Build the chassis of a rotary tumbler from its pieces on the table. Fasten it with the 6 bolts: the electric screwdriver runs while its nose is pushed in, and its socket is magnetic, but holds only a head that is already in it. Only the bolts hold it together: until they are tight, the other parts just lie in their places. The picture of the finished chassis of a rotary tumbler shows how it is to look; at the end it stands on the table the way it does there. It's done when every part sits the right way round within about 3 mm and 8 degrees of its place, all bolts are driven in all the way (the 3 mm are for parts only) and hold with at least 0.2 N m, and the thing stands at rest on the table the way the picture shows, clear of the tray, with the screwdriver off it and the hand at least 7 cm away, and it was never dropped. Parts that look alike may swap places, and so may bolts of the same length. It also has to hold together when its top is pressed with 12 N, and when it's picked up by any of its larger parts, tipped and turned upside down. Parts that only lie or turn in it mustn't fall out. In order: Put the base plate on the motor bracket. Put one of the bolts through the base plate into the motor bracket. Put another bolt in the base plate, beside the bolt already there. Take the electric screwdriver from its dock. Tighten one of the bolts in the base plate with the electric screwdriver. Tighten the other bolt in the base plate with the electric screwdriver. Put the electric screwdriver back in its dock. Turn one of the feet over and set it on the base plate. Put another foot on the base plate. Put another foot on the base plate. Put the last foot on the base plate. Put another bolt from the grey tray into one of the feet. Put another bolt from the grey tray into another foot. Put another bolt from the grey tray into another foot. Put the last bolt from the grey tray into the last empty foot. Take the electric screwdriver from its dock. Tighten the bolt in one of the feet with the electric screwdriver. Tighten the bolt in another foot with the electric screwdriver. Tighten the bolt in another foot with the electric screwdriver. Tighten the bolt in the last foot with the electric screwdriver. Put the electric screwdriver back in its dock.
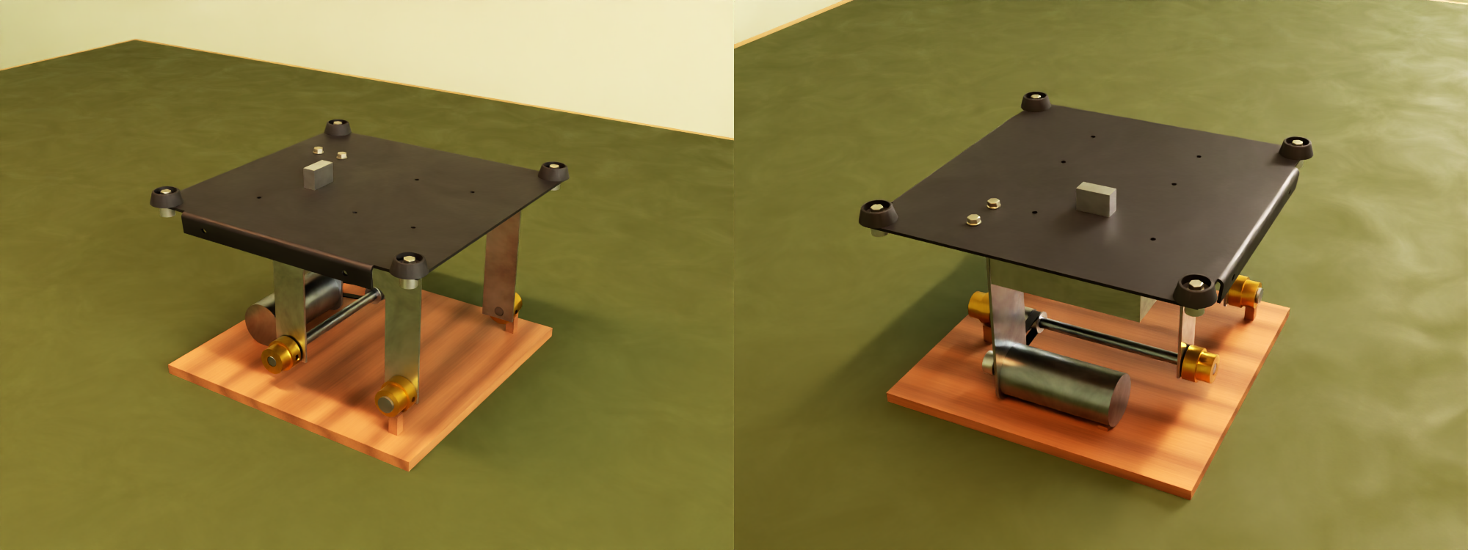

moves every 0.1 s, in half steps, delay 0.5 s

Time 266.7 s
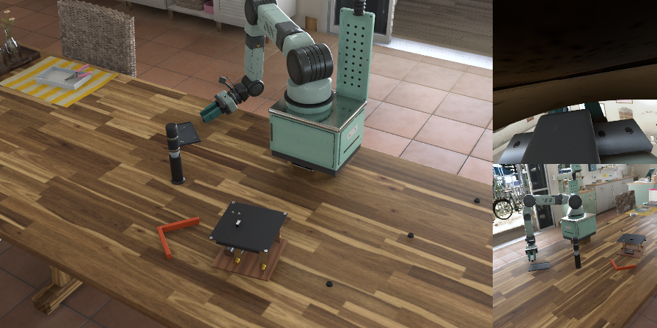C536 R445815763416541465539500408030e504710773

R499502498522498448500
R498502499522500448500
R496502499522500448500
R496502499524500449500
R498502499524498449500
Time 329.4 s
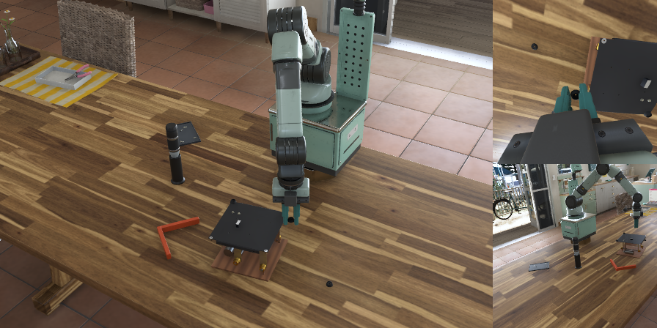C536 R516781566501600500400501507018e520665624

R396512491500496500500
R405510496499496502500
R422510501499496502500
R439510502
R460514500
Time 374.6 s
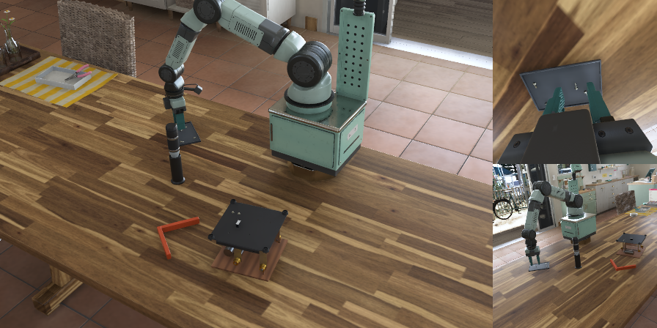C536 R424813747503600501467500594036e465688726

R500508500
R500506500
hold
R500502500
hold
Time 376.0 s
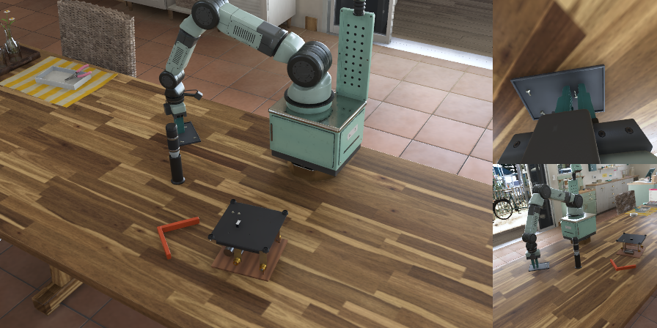C536 R424819747503600501465500594014e463693727

R500500500500500500505
R500500500500500500505
hold
hold
hold
hold
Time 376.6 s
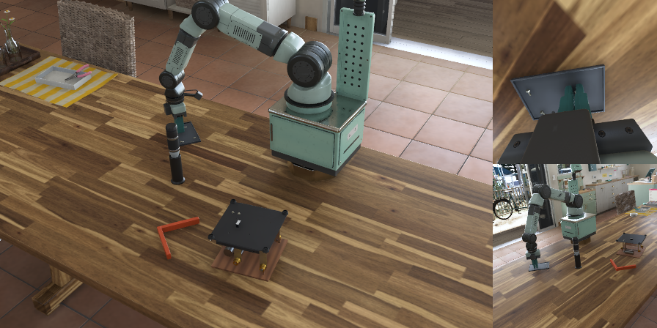C536 R424819747503600501465500594007e463693727

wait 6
R502500501
R509498497
R515496492
R512498493
R507502498500500500514
R504504499500500500509
hold
hold
hold
hold
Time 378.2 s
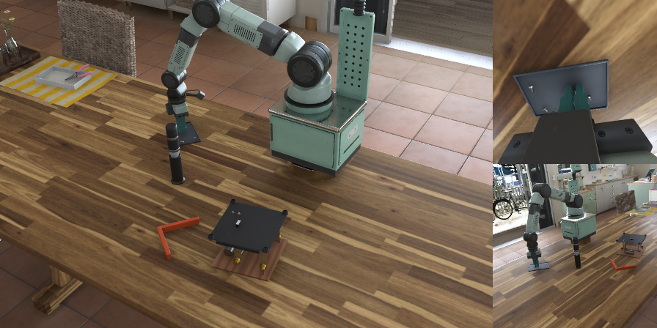C536 R426819746502600501465500594006e464691727

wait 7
R502494501500500500504
R504482499
R508474502500500500518
R515474505
R519480508500500500512
R517486507
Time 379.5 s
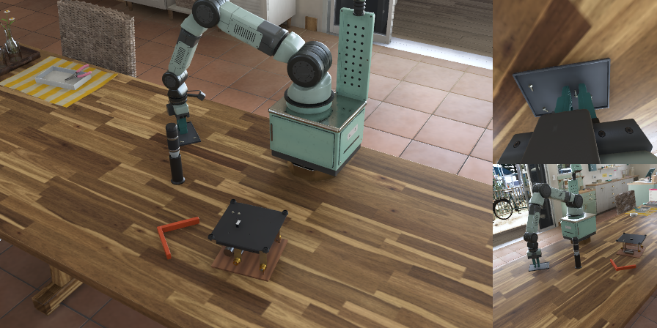C536 R427819746502600501465500594015e464691727

R511492504
R506496502
hold
hold
hold
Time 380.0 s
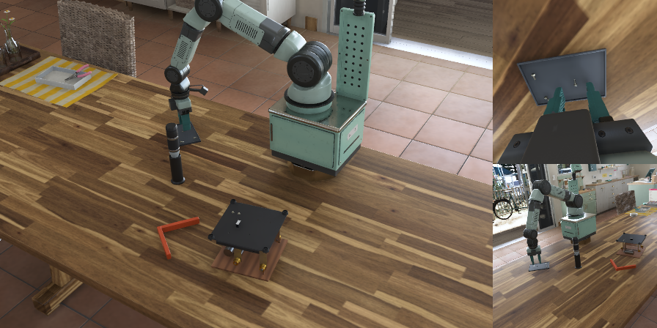C536 R430814747502600501465500594043e467686727

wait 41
R500502500501500498473
R499508502501498498500
R499512502
R499514502500498500500
R498516501
R498516499
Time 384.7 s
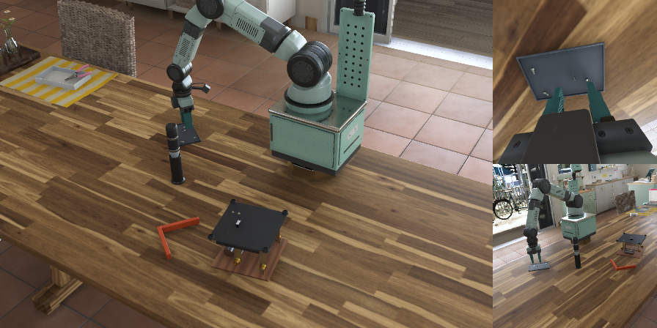C536 R431813748502600501465500594043e468684728

R500512500
R500512500
R501512502
R500510500
R501506498
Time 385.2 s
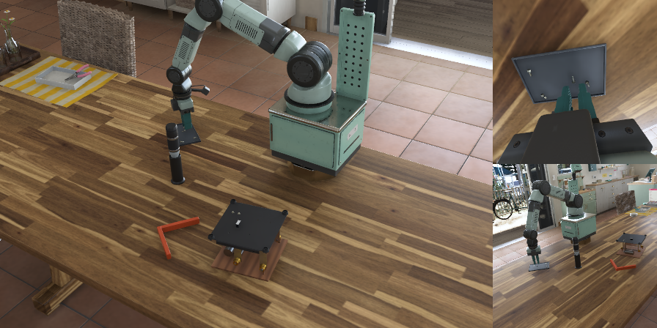C536 R431816748503600501464500593016e467687728

R501506498
hold
hold
hold
hold
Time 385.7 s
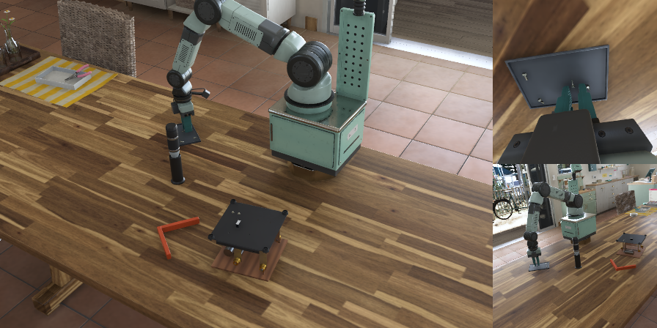C536 R431819748503600501464500593016e466690729

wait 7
R500502500500498500484
hold
R500502500500500500500
hold
hold
hold
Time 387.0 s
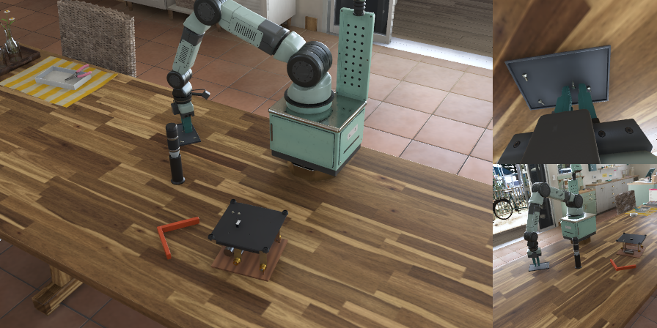C536 R431819748503600501464500593016e465690729

hold
hold
hold
hold
hold
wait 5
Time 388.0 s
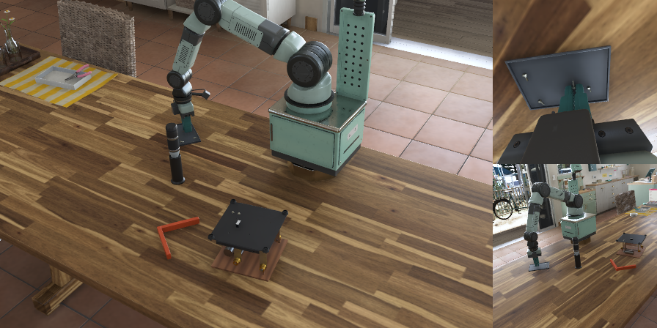C536 R431819748503600501463500593006e465690729

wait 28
R500494500
R497474497500498500500
R487456488500490500500
R470450468500480500500
R454450451500470500500
R444452437500460500500
R443454428500456500500
R440456421500454500500
R443458420500454500500
R448458417500456500500
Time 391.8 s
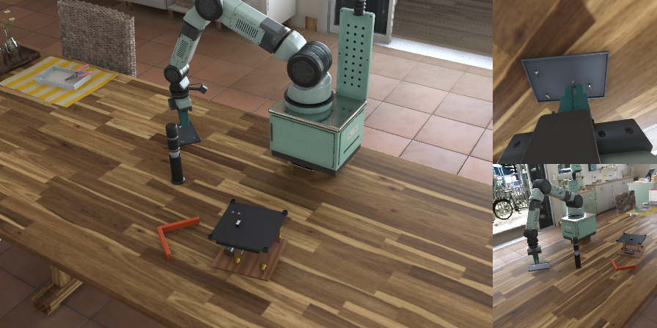C536 R428812745503600501456500590006e467684726

R451458414500456500500
R454460413500456500500
R457462409500456500500e493500469
R460464406500456500500
R467468408500458500500
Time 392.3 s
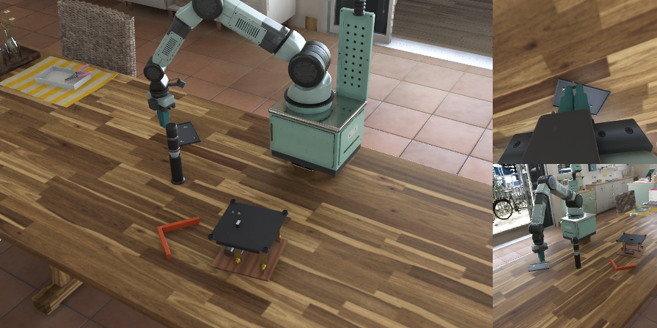C536 R412799725502600503424500565006e465680714

R473468402502458501500
R482472400504458501500
R490478395504458499500
R499482393506458500500
R506484393508460500500
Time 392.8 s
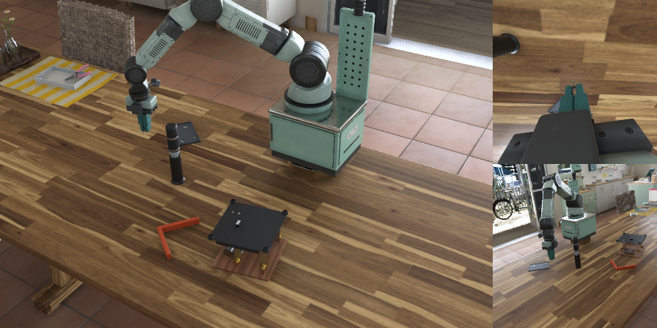C536 R400789701501600504404500529006e463679704

R514488393510460503500
R521494398510460503500
R527496399510460503500
R533498399511462505500
R540498397510460507500
